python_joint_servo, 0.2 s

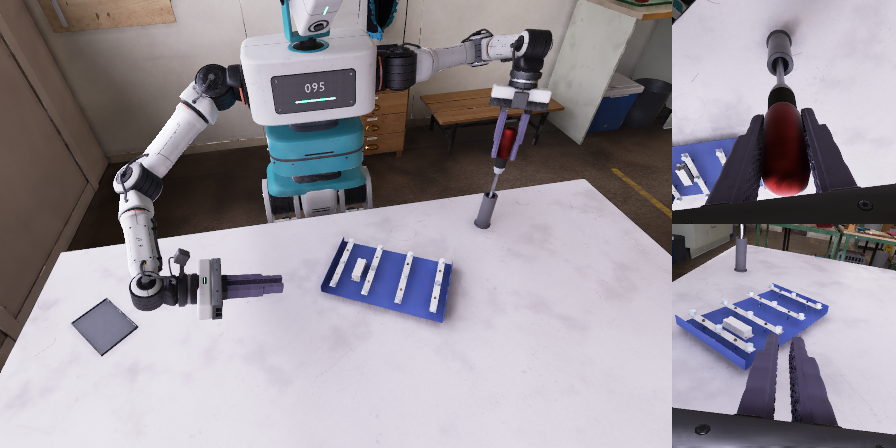R joints 48 46 -57 66 -39 79 -98, 493 -151 141, -9 96 -26, 100 9 0, 12. L joints 99 116 -77 124 -76 95 161, 272 469 254, 23 -13 -96, 49 87 0, 34. Torso joints 350. Base. Camera 1037 -87 801, -73 10 -68, 17 98 -4
right.servo_j([0.841, 0.803, -0.991, 1.152, -0.680, 1.376, -1.708])
right.gripper.move(0.012)
left.servo_j([1.722, 2.028, -1.344, 2.168, -1.325, 1.658, 2.807])
left.gripper.move(0.034)
torso.move(0.350)
base.move(0.000, 0.000, 0.000)

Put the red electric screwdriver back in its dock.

right.servo_j([0.847, 0.808, -0.995, 1.157, -0.675, 1.375, -1.704])
left.servo_j([1.668, 2.063, -1.422, 2.193, -1.372, 1.543, 2.775])
left.gripper.move(0.025)
torso.move(0.349)
